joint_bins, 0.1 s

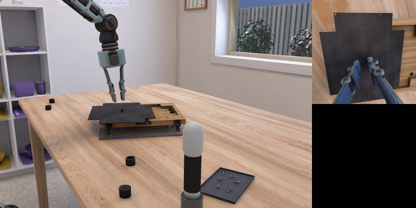R joints -1 34 6 92 -9 49 -68, 589 43 122, 11 -4 -99, 98 -17 12, 22. Torso joints 280. Base. Camera 128 -1065 375, 48 84 -24, 87 -50 -1

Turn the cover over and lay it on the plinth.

130 130 127 123 132 134 131 41 128 128 128 128
